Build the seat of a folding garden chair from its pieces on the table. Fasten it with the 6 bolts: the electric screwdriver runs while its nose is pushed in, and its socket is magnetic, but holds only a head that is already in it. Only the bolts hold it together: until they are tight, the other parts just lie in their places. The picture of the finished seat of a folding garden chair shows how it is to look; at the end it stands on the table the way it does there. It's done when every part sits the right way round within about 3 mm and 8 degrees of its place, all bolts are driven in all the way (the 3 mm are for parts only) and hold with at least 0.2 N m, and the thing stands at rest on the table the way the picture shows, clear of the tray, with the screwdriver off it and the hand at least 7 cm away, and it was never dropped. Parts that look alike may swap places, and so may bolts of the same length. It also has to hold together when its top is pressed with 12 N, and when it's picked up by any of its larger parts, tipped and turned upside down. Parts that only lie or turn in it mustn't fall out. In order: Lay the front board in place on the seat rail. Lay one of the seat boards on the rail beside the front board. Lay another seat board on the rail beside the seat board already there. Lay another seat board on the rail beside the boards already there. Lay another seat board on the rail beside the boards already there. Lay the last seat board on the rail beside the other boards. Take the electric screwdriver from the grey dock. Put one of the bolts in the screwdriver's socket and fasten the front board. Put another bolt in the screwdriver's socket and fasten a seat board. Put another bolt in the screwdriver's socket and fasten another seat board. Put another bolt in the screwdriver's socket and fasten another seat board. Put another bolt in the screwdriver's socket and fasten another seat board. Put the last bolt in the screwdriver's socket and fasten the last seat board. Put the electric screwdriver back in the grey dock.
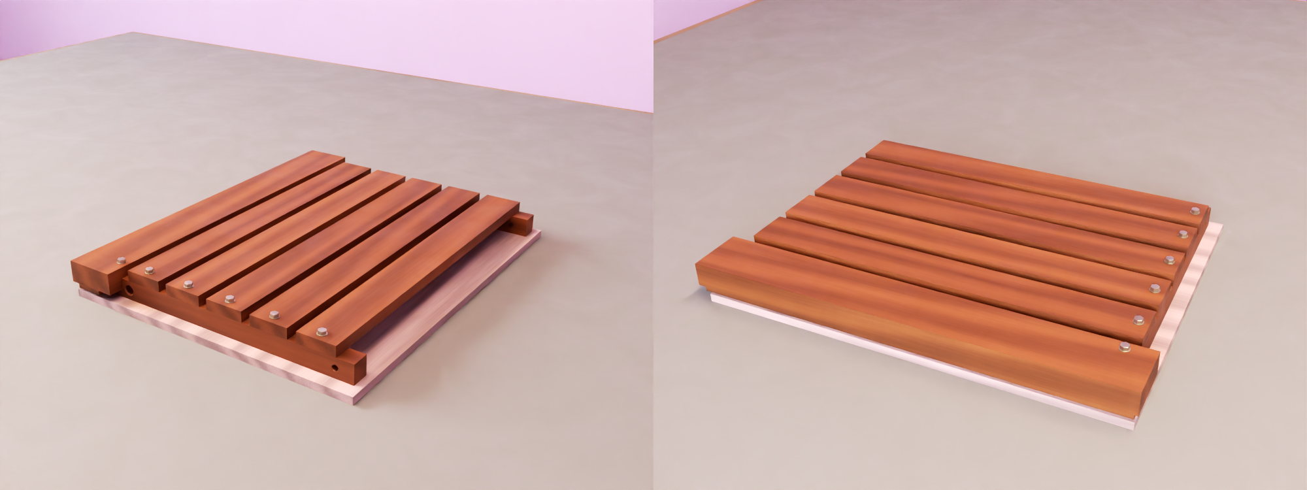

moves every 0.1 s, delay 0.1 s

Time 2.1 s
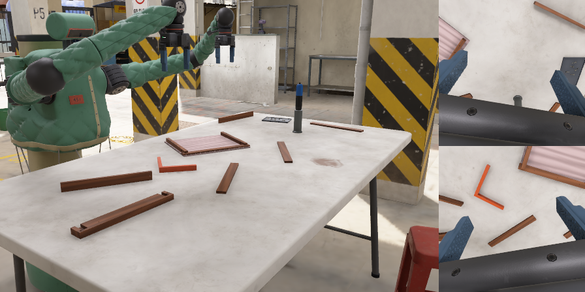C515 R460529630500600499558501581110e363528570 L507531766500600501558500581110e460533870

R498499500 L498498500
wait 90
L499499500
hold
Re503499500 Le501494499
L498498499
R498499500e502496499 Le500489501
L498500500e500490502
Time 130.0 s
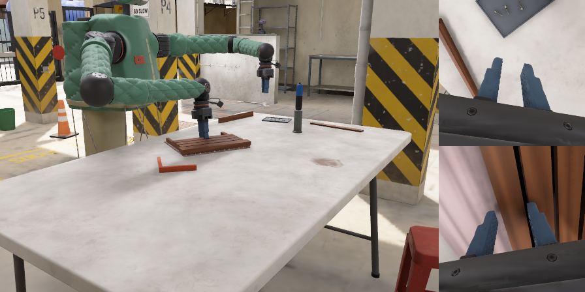C515 R482607682506599486543485411040e394542598 L561574802501600499531499405026e517512920

R499492500 L490498504500497500500e500498500
R499486500 L482498507500494500500
R499480499 L474498510500491500500
R498478499 L466499513500488500500
R498479500 L461499516500485500500
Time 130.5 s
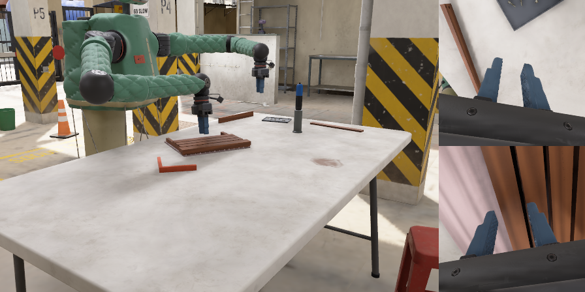C515 R482601682506599486543485411040e394540597 L553574805501600499541499409026e514512924

R499484500 L456501519500484500500
R499491499 L455503520500484501500
R499496499 L459507518500485501500
L465511515501487501500
L473513511501490500500
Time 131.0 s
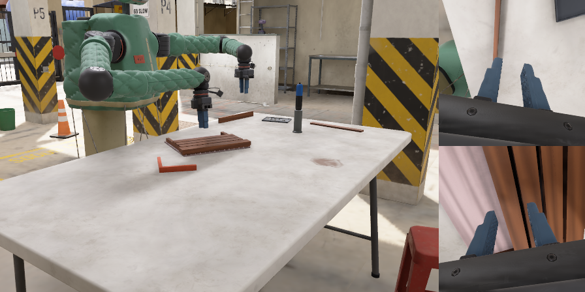C515 R482596682506599486543485411040e394537597 L531576815501600499565499424026e502513936

L483513507500494500500
L490512504500496500500
L496508502
L498504500
hold
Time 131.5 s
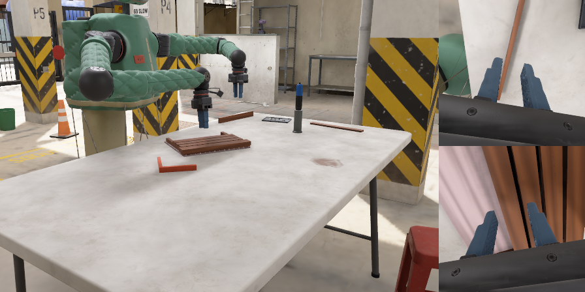C515 R482596682505599486543485411040e394538597 L525583817501600500571499430026e498515940

hold
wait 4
L499501500
L501508503
L503517506
L506526509e501503499
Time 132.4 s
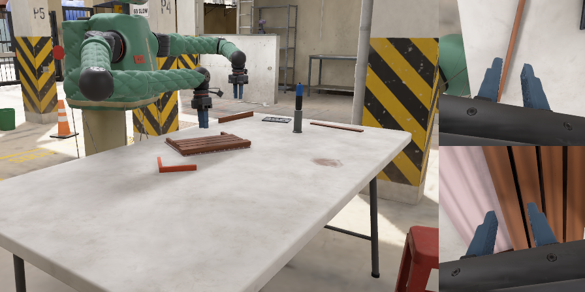C515 R482596682506599486543485411040e394537597 L525585818501600500571499430026e497515940

L508532510
L510534510500501500500
L508532508
L505528505500500500500
L502522503
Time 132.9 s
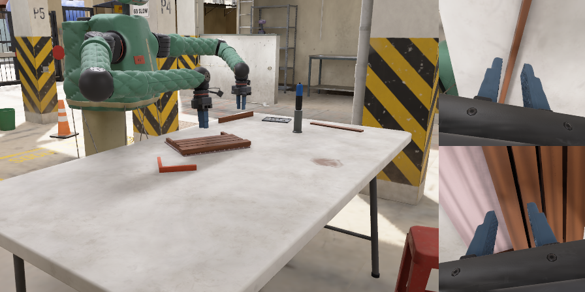C515 R482596682506599486543485411040e394538597 L530602823501600500570500429026e496518941

L500516501
L499510499
hold
hold
L499498500500500500474
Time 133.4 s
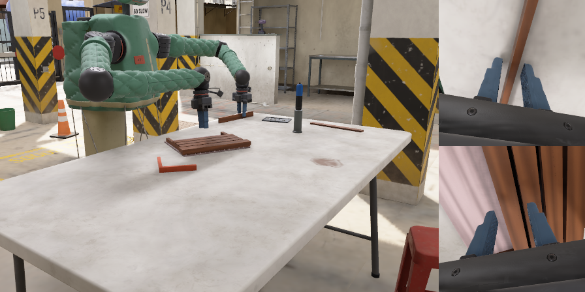C515 R482596682506599486543485411040e394538597 L531610823501600500571500429026e498520940

hold
hold
hold
hold
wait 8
R499499500500500499509
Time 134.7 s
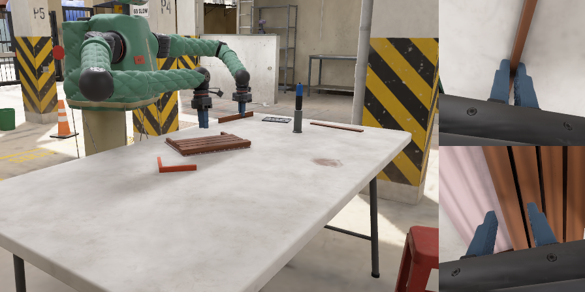C515 R482596682506599486543485411040e394538597 L531610823501600500571500429008e497520940

R501496503499498499500 L499494499
R502491508499495499500 L499489499
R505483516499492498500 L499481496500499501500
R508477523499488497500 L498474492500498503500
R511471529498485497500 L496468484500497507500e516493487
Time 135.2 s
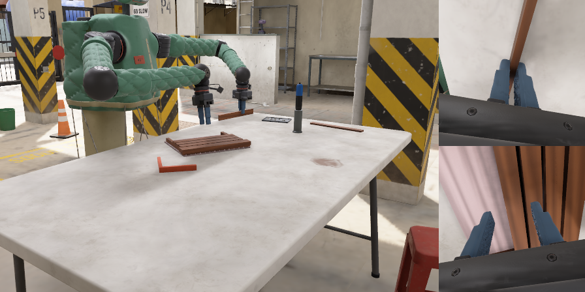C515 R484591687509598485550482415049e398537597 L531605822499600500572500430008e497519940

R513469533497482496500e537487510 L493467476500495510500
R514467535496481496500 L491467467501492514500
R513467537496481496500 L488470460502490517500
R513467537496481496500 L488472455503490519500
R514468536496481496500 L487474454503489520500
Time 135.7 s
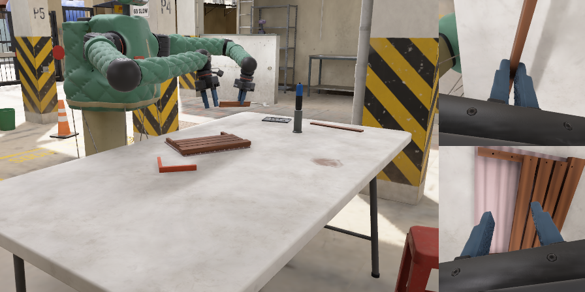C515 R491575705521596484573473437049e416530603 L527589807477597500578519440008e508517930

R514470535495481495500 L487475455503489519500e535499456
R513472535494482495500e537481520 L488475457504490518500
R512472536494482496500 L488475457505491519500e530501456
R512471537494482496500 L487477457505491519500
R512477537493482496500 L486481457506491519500
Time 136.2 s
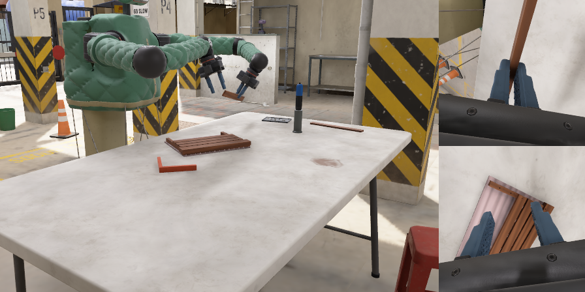C515 R499560724534593483587462468049e437520614 L522576783444583500575550457008e526515908

R515475535493483496500 L489477455507491519500
R513484530494485496500 L489480455508492519500e523506452
R512491524495488497500e520489518 L488481453508493519500
R510499513497492498500 L489484458507494517500
R510502507498495498500 L491485464506495515500
